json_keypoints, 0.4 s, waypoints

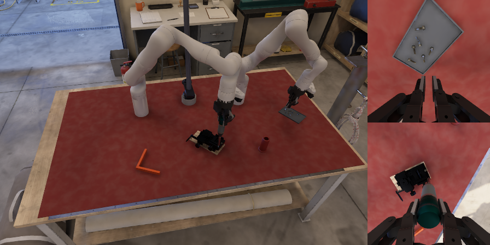R 473 74 265, 0 0 -100, 94 34 0, 34. L 249 596 92, -6 -16 -99, 94 -34 0, 12. Camera 1264 -256 1093, -69 12 -71, 17 98 0
{"right": {"points": [472.9, 73.2, 384.8, 447.9, 64.6, 264.7, 498.3, 82.9, 264.9]}, "left": {"points": [255.3, 615.9, 210.6, 263.6, 590.8, 92.4, 233.5, 601.8, 92.3]}}

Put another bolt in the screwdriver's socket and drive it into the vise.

{"right": {"points": [472.9, 73.3, 385.9, 463.5, 70.3, 265.9, 482.6, 77.3, 265.9]}, "left": {"points": [244.7, 626.5, 210.5, 257.0, 608.7, 91.4, 225.8, 615.8, 91.4]}}
